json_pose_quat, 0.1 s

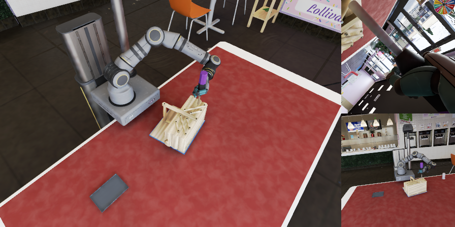R 409 157 280, -35 -94 -6, 94 -34 -4, 0, tips 31 55 85, 16 29 61, 5 28 60. Base. Camera 761 -390 946, -40 46 -79, 74 67 1
{"arm": {"position": [0.409, 0.157, 0.280], "rotation": [0.378, 0.589, 0.430, -0.570], "gripper": 0.000, "thumb": [0.031, 0.055, 0.085], "index": [0.016, 0.029, 0.061], "middle": [0.005, 0.028, 0.060]}, "base": [0.000, 0.000, 0.000]}

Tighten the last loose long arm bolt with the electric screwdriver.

{"arm": {"position": [0.426, 0.184, 0.280], "rotation": [0.378, 0.590, 0.431, -0.569], "thumb": [0.028, 0.060, 0.082], "index": [0.018, 0.037, 0.043], "middle": [0.005, 0.037, 0.047]}}
